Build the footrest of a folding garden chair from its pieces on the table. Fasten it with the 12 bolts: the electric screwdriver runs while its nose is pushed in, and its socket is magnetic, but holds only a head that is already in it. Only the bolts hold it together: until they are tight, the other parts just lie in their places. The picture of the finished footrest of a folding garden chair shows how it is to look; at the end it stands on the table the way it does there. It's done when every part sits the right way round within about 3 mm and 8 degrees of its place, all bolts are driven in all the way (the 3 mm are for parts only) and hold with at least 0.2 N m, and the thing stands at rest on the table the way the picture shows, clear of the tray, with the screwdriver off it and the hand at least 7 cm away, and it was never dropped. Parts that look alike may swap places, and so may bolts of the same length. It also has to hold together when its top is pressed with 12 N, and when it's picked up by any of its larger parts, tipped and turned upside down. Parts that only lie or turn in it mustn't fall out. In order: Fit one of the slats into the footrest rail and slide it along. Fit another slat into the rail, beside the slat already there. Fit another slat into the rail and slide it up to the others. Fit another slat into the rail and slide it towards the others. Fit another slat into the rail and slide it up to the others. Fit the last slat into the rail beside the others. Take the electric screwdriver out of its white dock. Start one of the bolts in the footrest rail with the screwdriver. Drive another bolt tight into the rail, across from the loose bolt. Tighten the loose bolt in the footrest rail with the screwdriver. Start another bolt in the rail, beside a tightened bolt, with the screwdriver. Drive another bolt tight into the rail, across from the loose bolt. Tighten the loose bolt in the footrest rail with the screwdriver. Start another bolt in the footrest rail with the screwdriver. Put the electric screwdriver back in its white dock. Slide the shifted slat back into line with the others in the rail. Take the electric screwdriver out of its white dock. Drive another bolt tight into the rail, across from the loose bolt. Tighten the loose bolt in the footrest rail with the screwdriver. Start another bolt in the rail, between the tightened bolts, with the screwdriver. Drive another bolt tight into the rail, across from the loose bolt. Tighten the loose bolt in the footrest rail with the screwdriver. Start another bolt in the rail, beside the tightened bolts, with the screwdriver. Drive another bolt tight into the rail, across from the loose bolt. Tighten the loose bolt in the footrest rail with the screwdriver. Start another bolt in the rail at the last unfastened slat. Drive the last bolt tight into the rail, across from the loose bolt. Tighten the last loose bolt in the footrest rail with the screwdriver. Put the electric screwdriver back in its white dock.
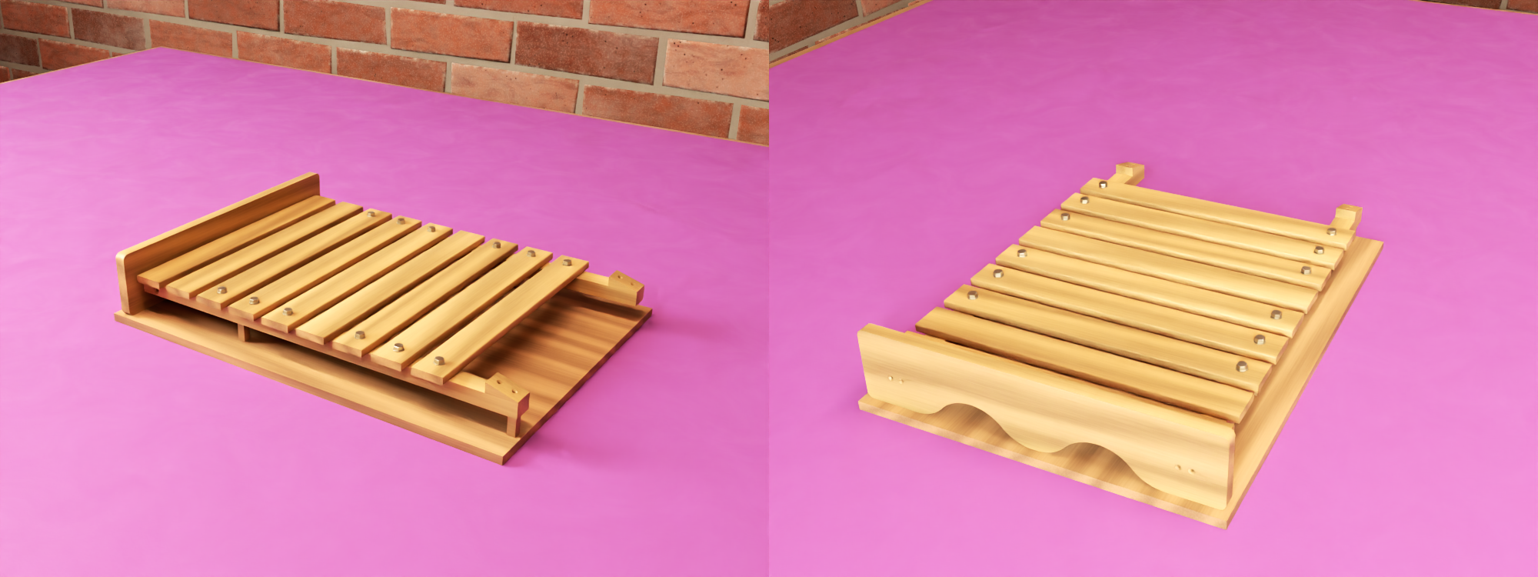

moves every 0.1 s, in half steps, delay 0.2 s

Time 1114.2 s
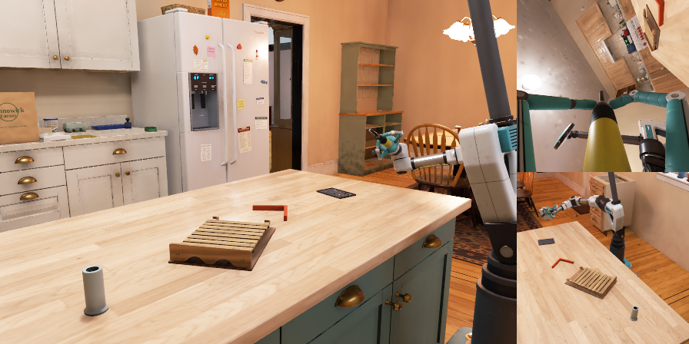C511 R619547668438467429549554432022t500483665i515508665m485509665e731558660

R437596531565520505500
R437594531571516502500
R438588530575512501500e441496514
R439584527579508500500i477486481
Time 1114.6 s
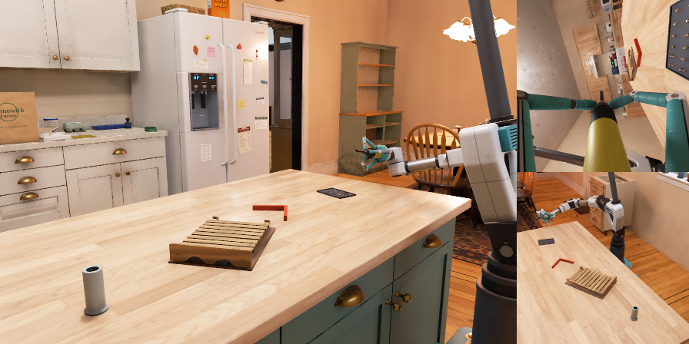C511 R609563674430485430538575446022t500483665i515508665m485509665e724561661

R440576523582502497500
R444570517584498496500
R451558511580494494500
R461546504570494495500
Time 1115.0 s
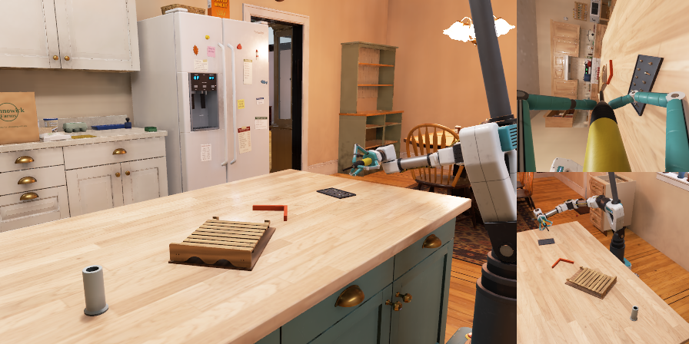C511 R597583680427519434535593487022t500483665i515508665m485509665e714559664

R473532500554494495500
R483522499539494496500
R492510499523496496500
hold
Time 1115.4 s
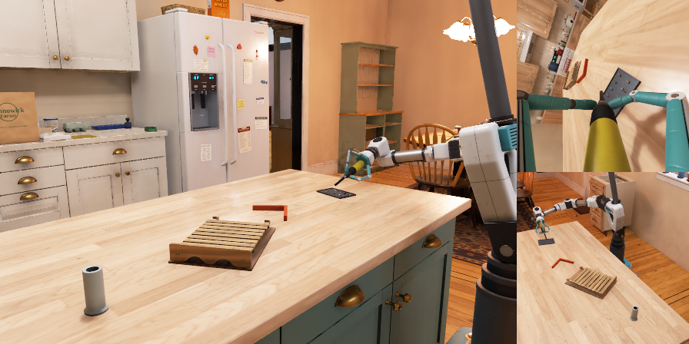C511 R591593682430543443537590524022t500483665i515508665m485508665e711556665

hold
hold
hold
hold
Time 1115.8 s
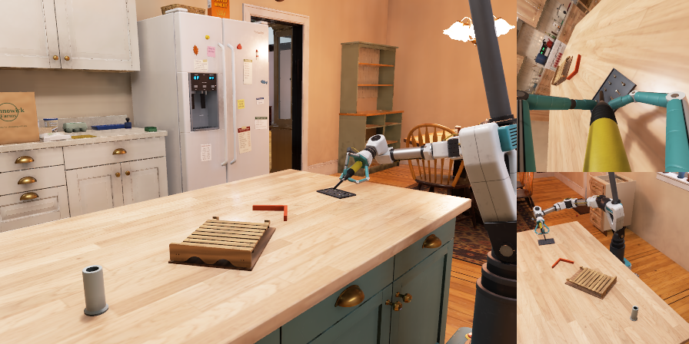C511 R590594682431548445537588530022t500483665i515508665m484508665e711555665

hold
hold
hold
hold
R502496496
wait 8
R502498496496506495500
R502500496491514492500
R506502495483522486500
R506504495477530483500e527496498
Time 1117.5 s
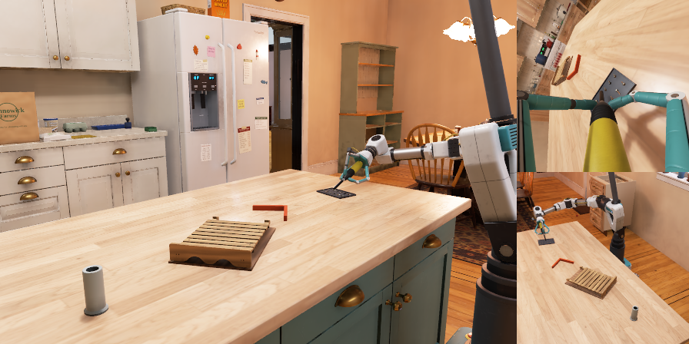C511 R590595682431548446539588528022t500483665i515508665m484508665e712555665

R506504495473534478500
R505506493472534480500
R505504493476530481500
R503504492480524486500
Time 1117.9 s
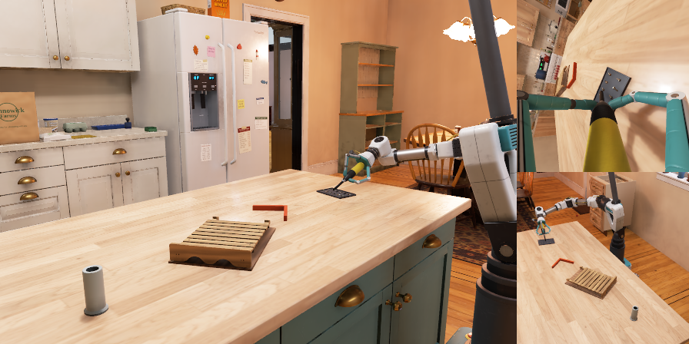C511 R591596682427548451551586509022t500483665i515508665m485508665e718554664

hold
R502498496495508494500
Rm526483480
R500496497
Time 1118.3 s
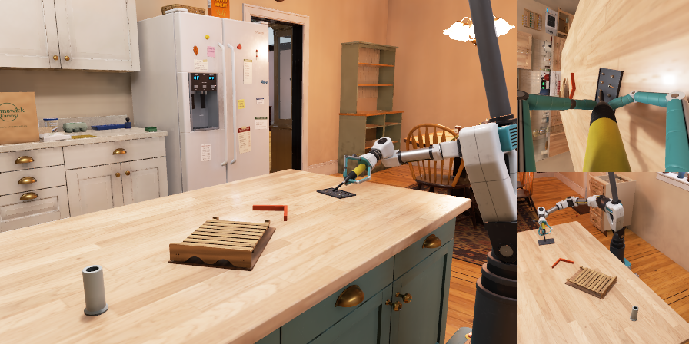C511 R591597682424548456557582492022t500483665i515508665m485508665e721553664

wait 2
Ri477486482
R500496497
R500500497
R500502497t500520489
R502504499
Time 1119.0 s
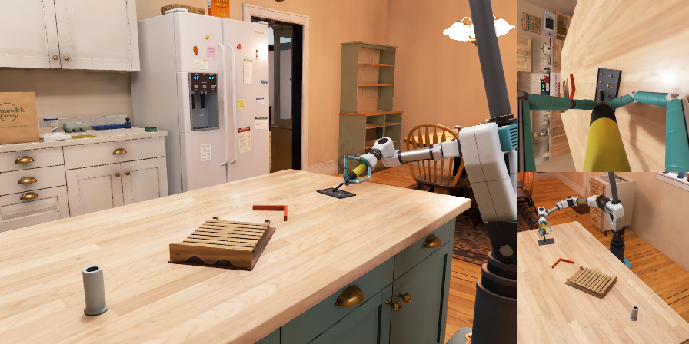C511 R591597682424549456557581491022t500483665i515508665m485509665e721553664

R503504497
R502506496
R500496497
R500494497
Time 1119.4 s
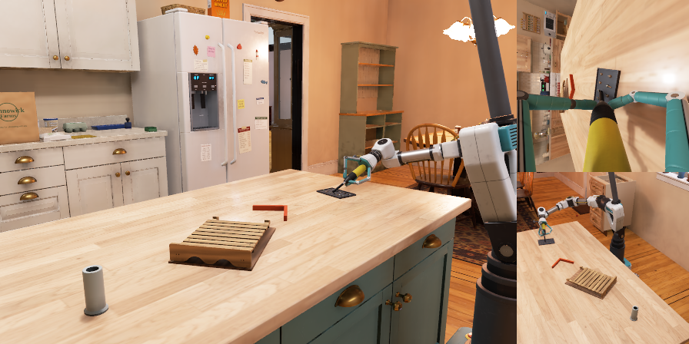C511 R591598682424548456557582491022t500483665i515508665m485508665e721554663

hold
hold
Ri477487482
hold
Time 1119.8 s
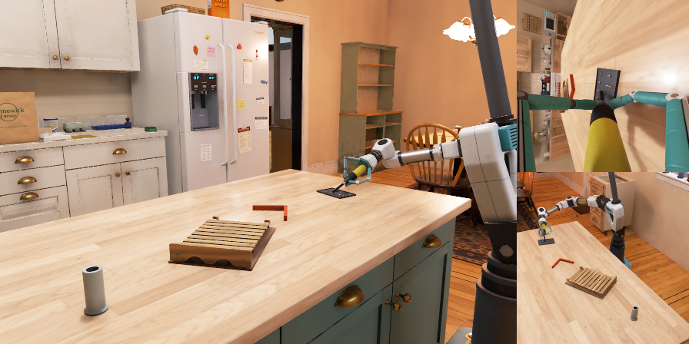C511 R591598682424548456557582491022t500483665i515508665m485508665e721554663

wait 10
R499496496
R498498494
R493498492
R491498489
R488498489
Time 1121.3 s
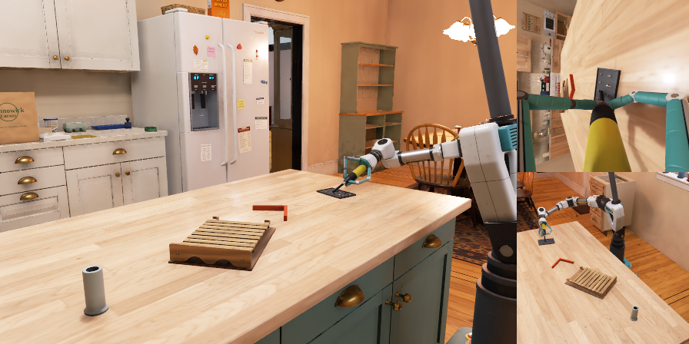C511 R591598681424548456557582491021t500483665i515508665m485508665e721554663

R487498488
R487496488
R486496491
R486496491
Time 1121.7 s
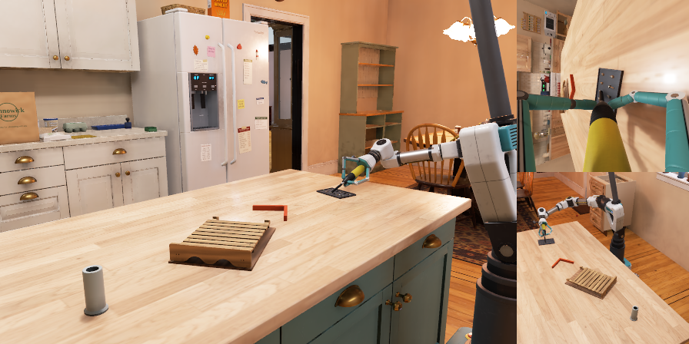C511 R588598680424548456557582491021t500483665i515508665m485508665e720554664

R486496491
R489496491
R493496492
R495496494
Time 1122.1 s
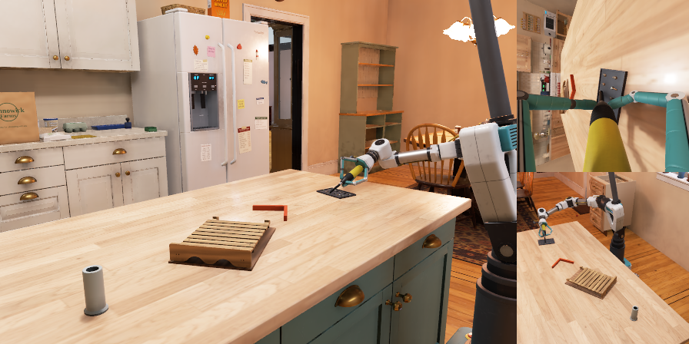C511 R587598679424548456557582491021t500483665i515508665m485508665e719554664

Ri478487482
hold
R499496496497500497500
R504496499491506492500
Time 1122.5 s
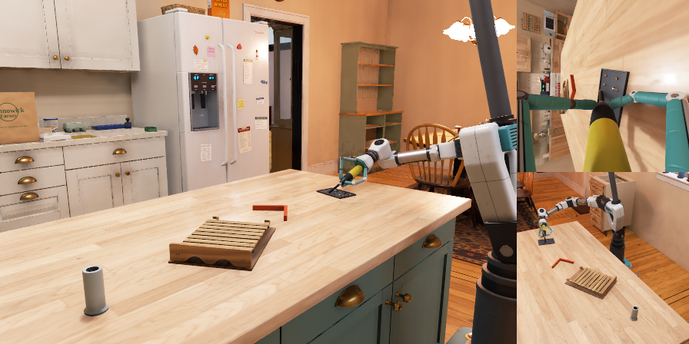C511 R586598678424548456557582491021t500483665i515508665m485508665e718555664

R506496500485510489500
hold
R504496499493504495500
R500496497
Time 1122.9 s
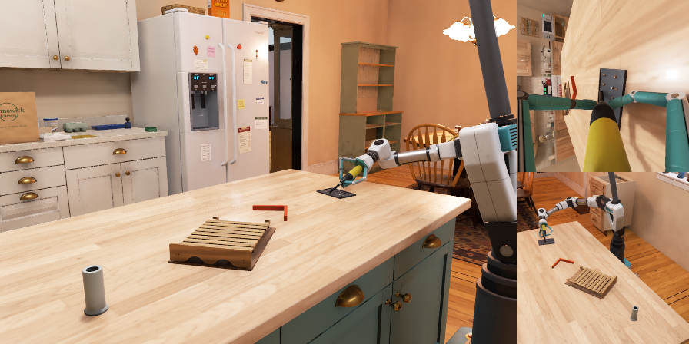C511 R586598678424548456560579485021t500483665i515508665m485508665e718554664

R496496495
R495496494
R495496494
R496494495
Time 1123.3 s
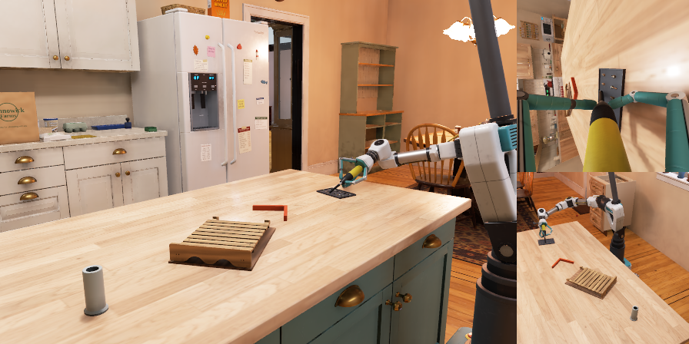C511 R586598678424548455560578482021t500483665i515508665m485508665e718555664

R498492494
hold
R499490496
R500492497
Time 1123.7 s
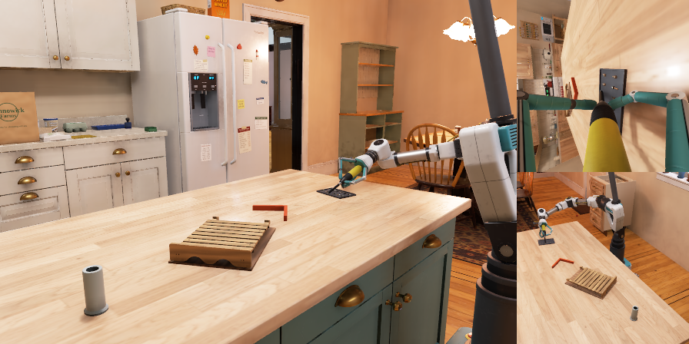C511 R586598678424548455560578482021t500483665i515508665m485508665e718554664

R502492499
R506490500
R510490502
R511488501
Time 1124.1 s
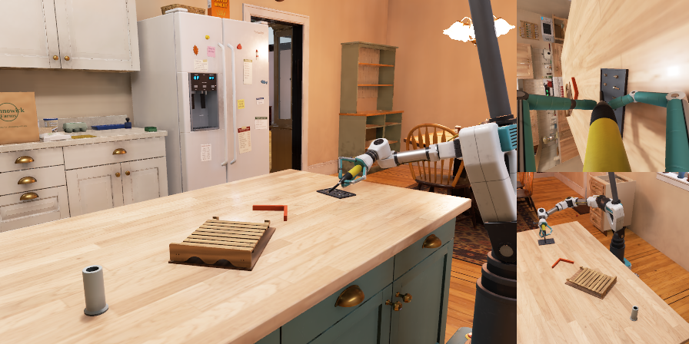C511 R586597678425548455560578482021t500483665i515508665m485509665e718554664

R512488495
R512486490
R512486487
Rt500520488
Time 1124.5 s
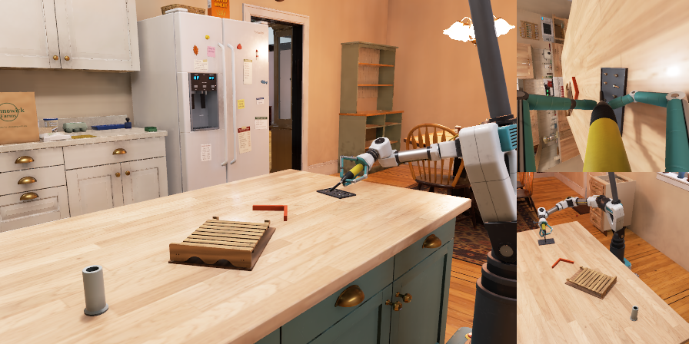C511 R587596678425548455560578482021t500483665i515508665m485509665e719553664

R503492492i478487483
hold
hold
hold
hold
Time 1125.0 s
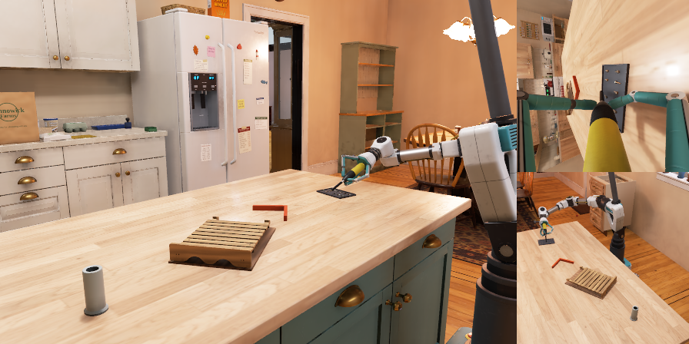C511 R588595677425548455560578482021t500483665i515508665m485509665e721553664

hold
hold
hold
Rm526482480
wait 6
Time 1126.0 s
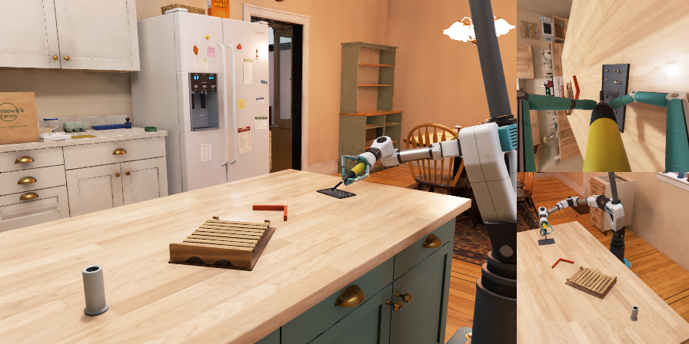C511 R588595677425548455560578482021t500483665i515508665m485508665e721553664

hold
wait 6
R502482499
R502462499
R500442497
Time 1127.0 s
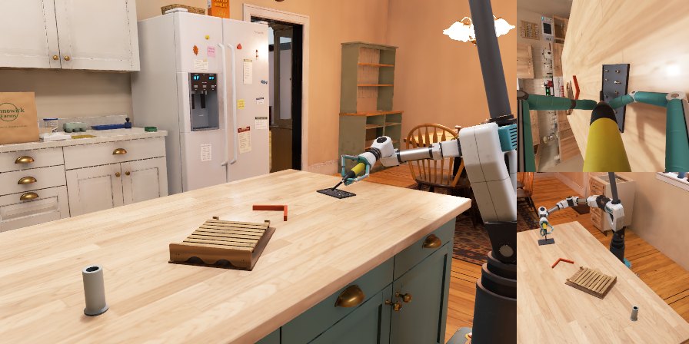C511 R588595677425548455560578482021t500483665i515508665m485508665e721553664

R499430496
R500434494
R502444496
R503462497
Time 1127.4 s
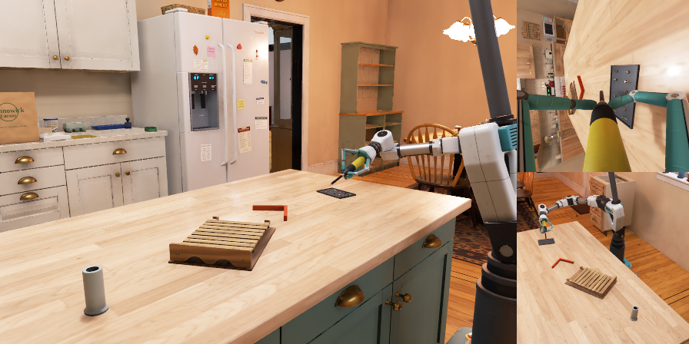C511 R588585677424548455560578482021t500483665i515508665m485508665e721549664

hold
hold
Ri478488483
hold
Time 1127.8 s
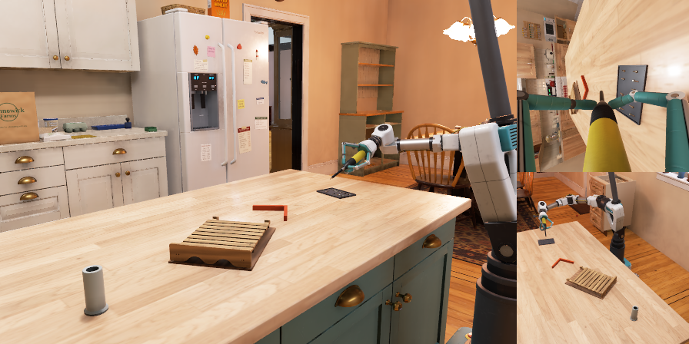C511 R589581677425548455560578482021t500483665i515508665m485508665e721548664

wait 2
B499504500
B498513500
B496525500
B494536500
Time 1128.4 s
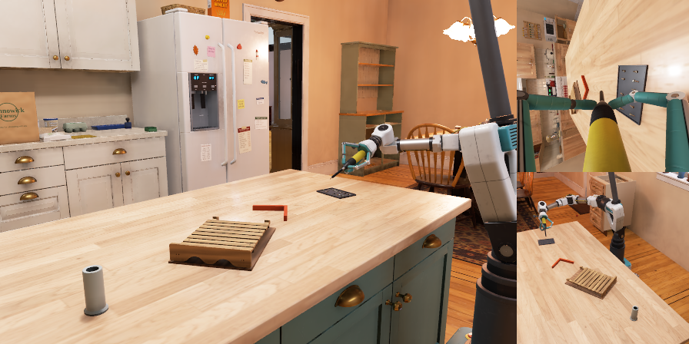C511 R589581677424548455560578482021t500483665i515508665m485508665e721548664

B492546500
R494490487503500497500 B491554500
B490559500
R505498503 B489561500
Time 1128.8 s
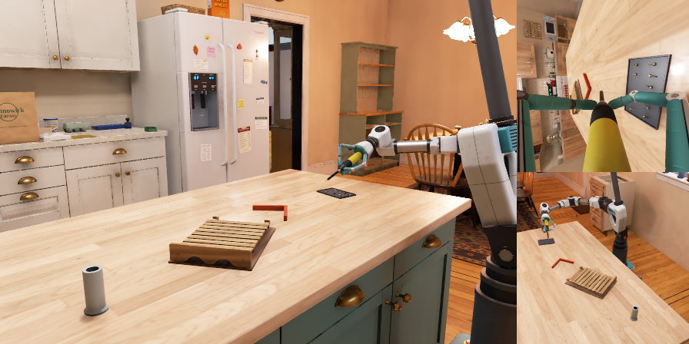C511 R580581665424548455560578482021t500483665i515508665m485508665e712548653

B488563500
B488564500
B489564500
B489562500
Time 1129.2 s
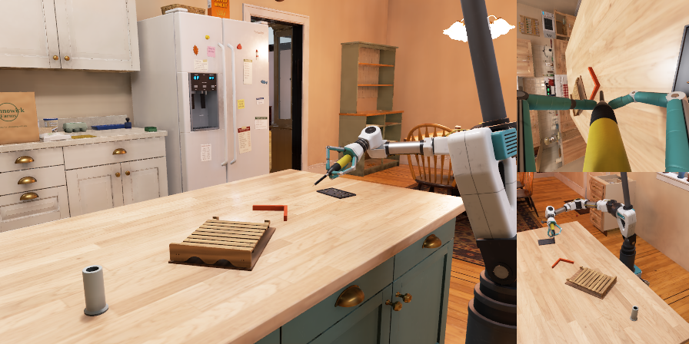C511 R562581640425548455560578483021t500483665i515508665m485508665e694548624

B490558500
B492550500
B493540500
B494529500
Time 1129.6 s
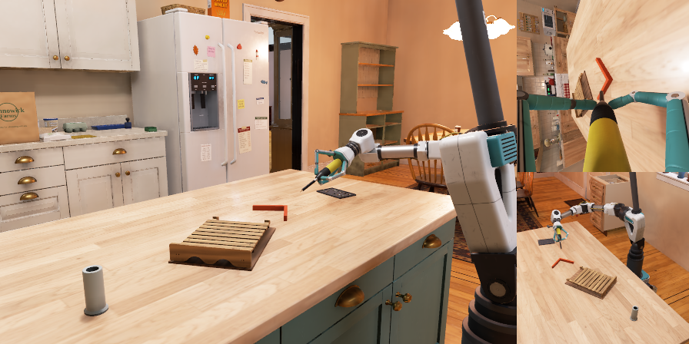C511 R549581620425548455560578483021t500483665i515508665m485508665e682548608

B496518500
hold
hold
hold
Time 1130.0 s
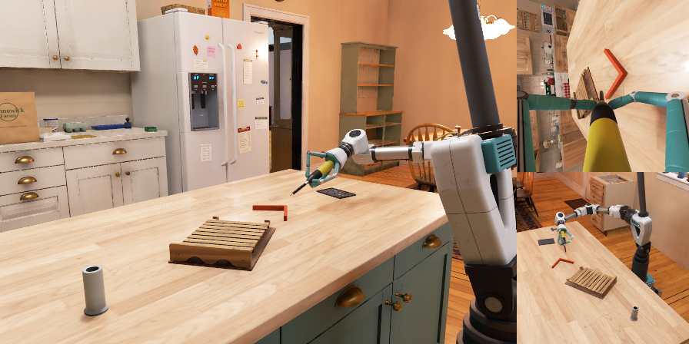C511 R541581609425549456560578482021t500483665i515508665m485508665e674548596

hold
hold
hold
hold
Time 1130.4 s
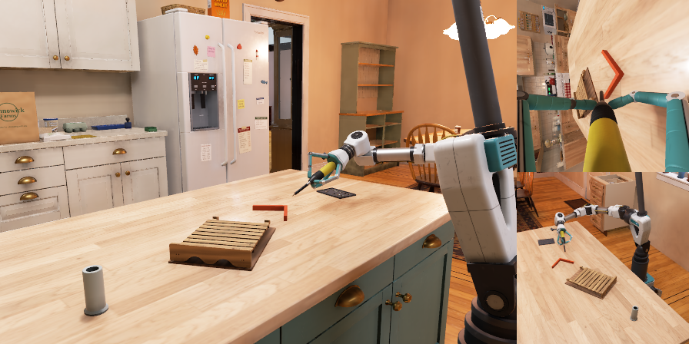C511 R542581610424548455560578482021t500483665i515508665m485508665e674548597

hold
hold
hold
hold
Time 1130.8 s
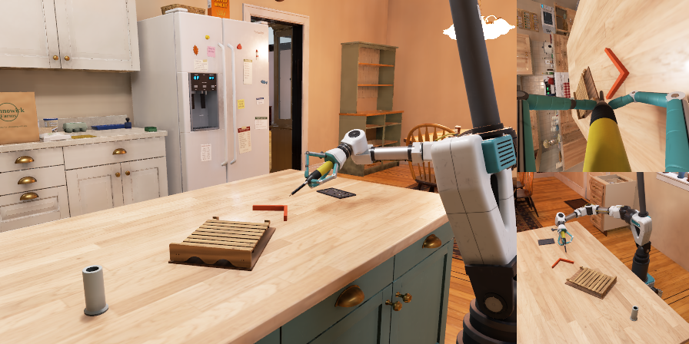C511 R540581608425549455560578483021t500483665i515508665m485508665e674548596

hold
hold
R498494494 B500500500
hold
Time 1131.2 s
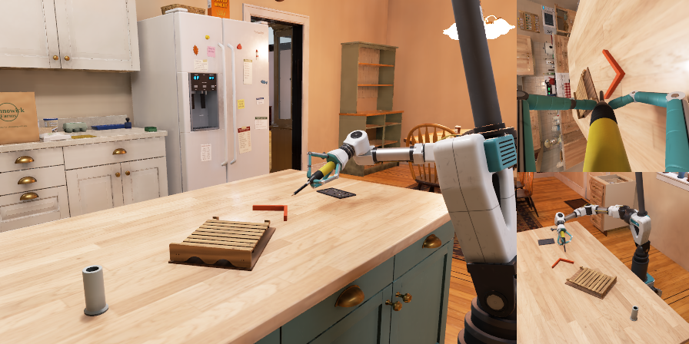C511 R541581610425548455560578482021t500483665i515508665m485508665e674548597

hold
hold
hold
hold
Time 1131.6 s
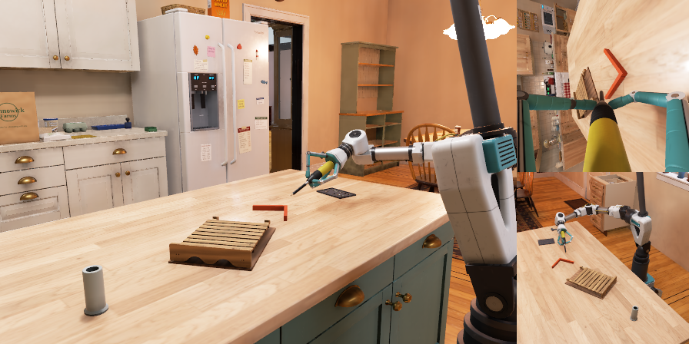C511 R541581609425548455560578483021t500483665i515508665m485508665e674548596

hold
hold
hold
hold
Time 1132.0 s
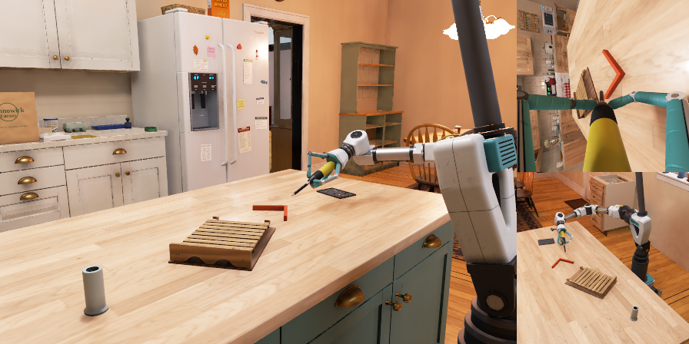C511 R541581610425548455560578482021t500483665i515508665m485508665e674548597

hold
hold
hold
hold
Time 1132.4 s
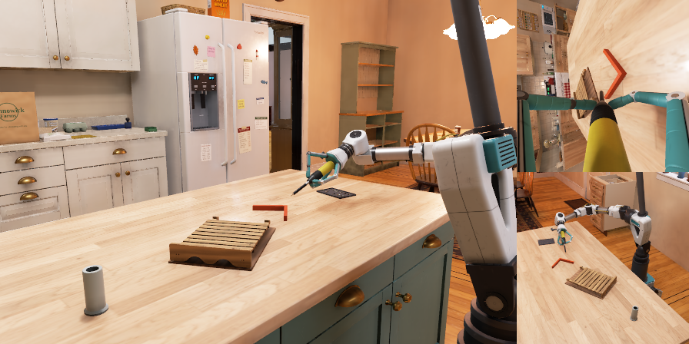C511 R541581609425548455560578482021t500483665i515508665m485508665e674548597

hold
hold
hold
hold
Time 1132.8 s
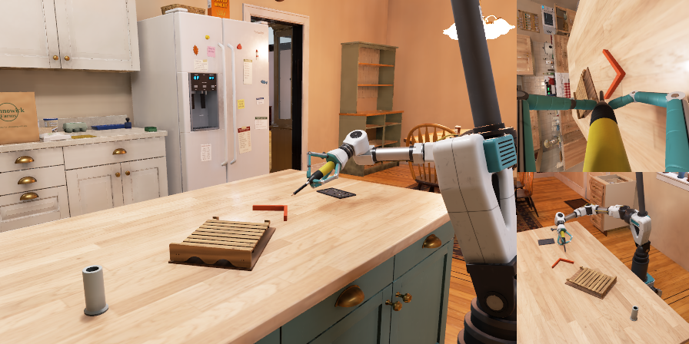C511 R541581610425548455560578482021t500483665i515508665m485508665e674548597

hold
hold
hold
hold
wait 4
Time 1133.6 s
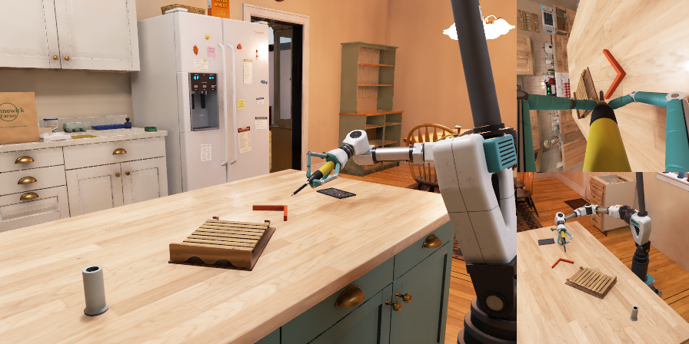C511 R541581609425548455560578482021t500483665i515508665m485508665e674548597

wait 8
Ri479487484
hold
hold
hold
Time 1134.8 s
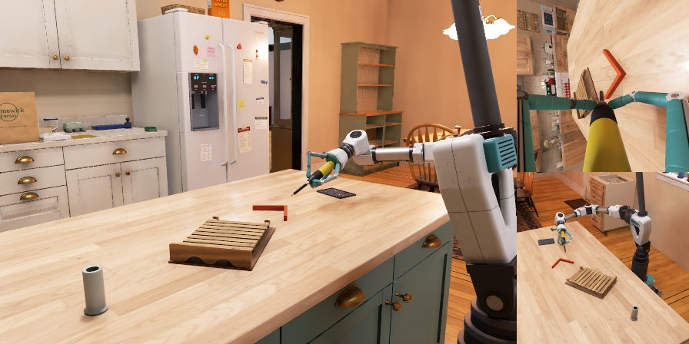C511 R541581609425548455560578482021t500483665i515508665m485508665e674548597

hold
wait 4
R498488489506500498500
R489474472513498494500i478488484
R478458447524494487500
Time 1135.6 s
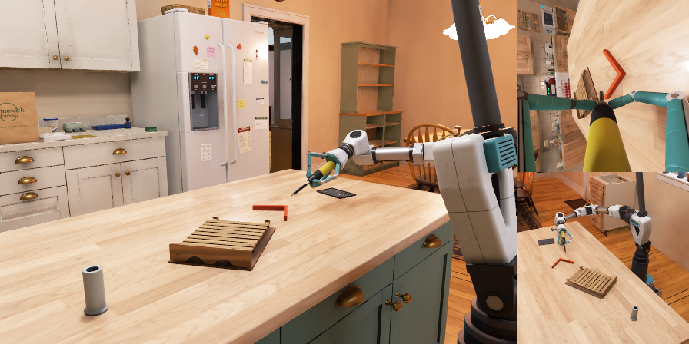C511 R541581609425548455560578482021t500483665i515508665m485508665e674548597

R463450418532490482500
R453450398537488478500
R447456384537488478500
R445460378535488480500e430440514
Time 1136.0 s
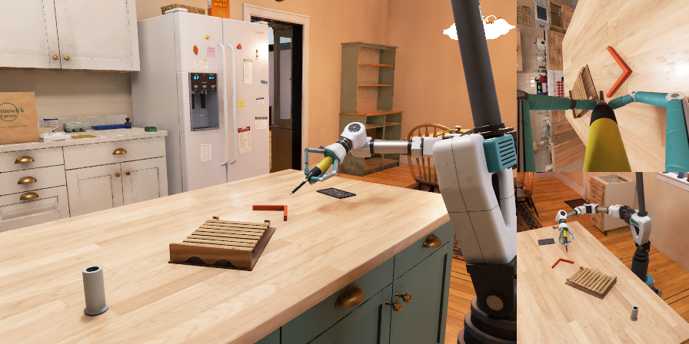C511 R538576601430559460566575495021t500483665i515508665m485508665e671541598

R443468377533486480500
R443474377530486479500
R445478378527486479500
R445482378527486479500e391438494
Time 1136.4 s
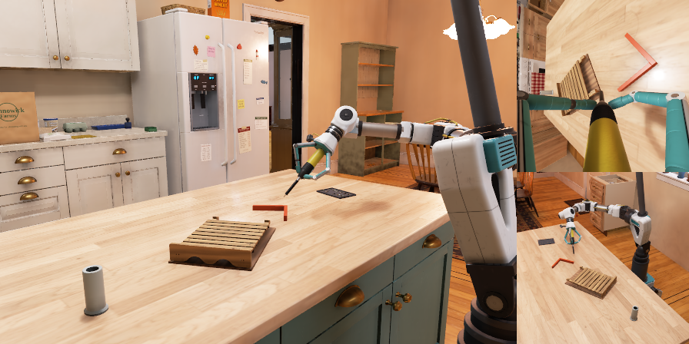C511 R529571581440573468573566514021t500483665i515508665m485508665e658531600

R446482380525486481500
R446484377525484481500
R445484376524484479500
R443486377523484477500e364438457
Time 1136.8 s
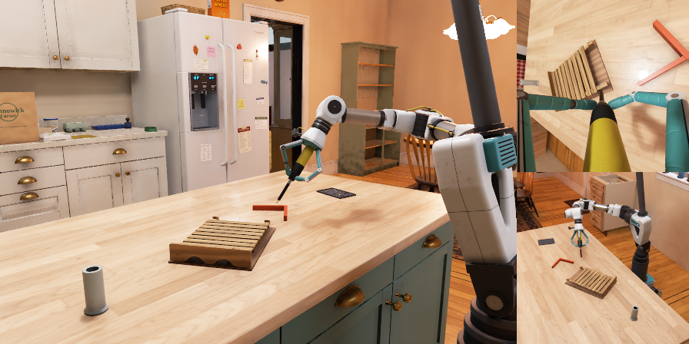C511 R521570564450583474578556528021t500483665i515508665m485508665e643523599

R443488377523484477500t500521487
R443490377523482477500
R442496378523480477500
R439500378522480476500e357458402
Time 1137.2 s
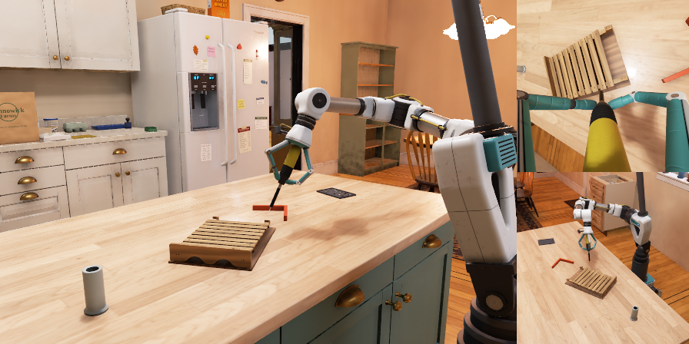C511 R511569542464592483581539543021t500483665i515508665m485508665e614510589

R437504379522478473500
R437508382522476470500
R439510384523474469500
R445516397522474470500
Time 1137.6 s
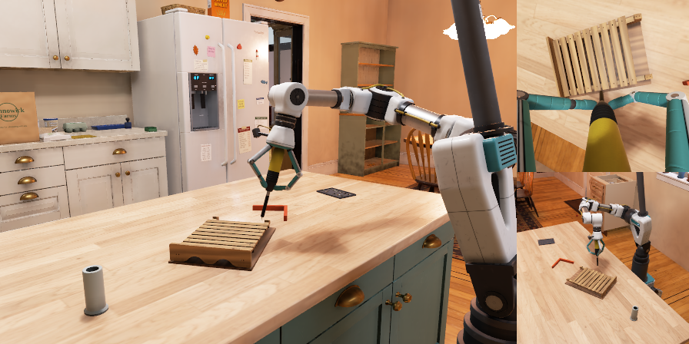C511 R503570525478597490580524555021t500483665i515508665m485508665e595505577

R458518418517478474500
R474514446513484481500
R488508474
hold
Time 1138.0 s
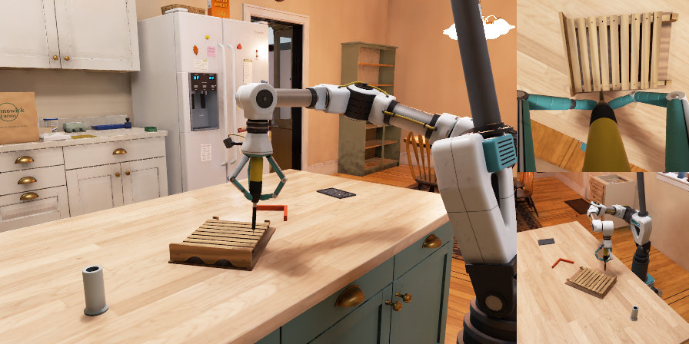C511 R494573508497600500573502568021t500483665i515508665m485508665e574503553

hold
hold
hold
hold
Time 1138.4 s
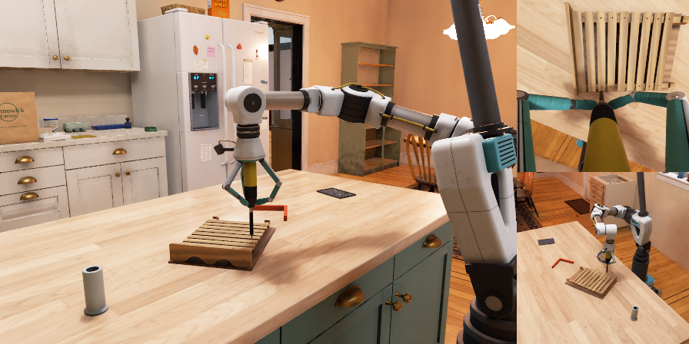C511 R493575505502600503570497571021t500483665i515508665m485508665e570505546

hold
R500496497500498500500
hold
hold
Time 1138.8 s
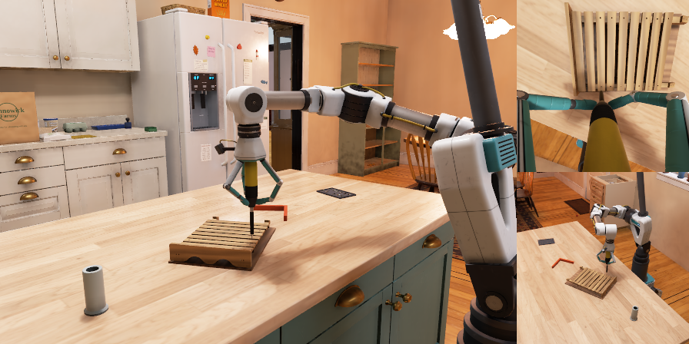C511 R493574506501600503570497571021t500483665i515508665m485508665e570504546

hold
hold
hold
hold
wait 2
